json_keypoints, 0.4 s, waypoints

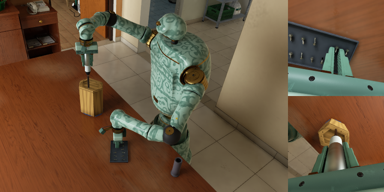R 547 -119 372, 0 0 -100, 98 -17 0, 31. L 478 188 15, 0 0 -100, -31 -95 0, 9. Base. Camera 835 1080 1133, -38 -69 -62, -90 42 9
{"right": {"points": [546.4, -119.1, 491.8, 521.8, -115.0, 371.7, 571.9, -123.8, 371.9]}, "left": {"points": [478.4, 188.1, 135.0, 473.5, 174.4, 15.0, 482.5, 202.3, 15.0]}, "base": [0.0, 0.0, 0.000]}

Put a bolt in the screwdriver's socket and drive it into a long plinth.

{"right": {"points": [547.6, -120.0, 490.5, 537.2, -118.0, 370.6, 556.9, -121.4, 370.5]}, "left": {"points": [478.5, 188.0, 133.0, 474.0, 175.8, 13.0, 482.1, 200.9, 13.0]}}
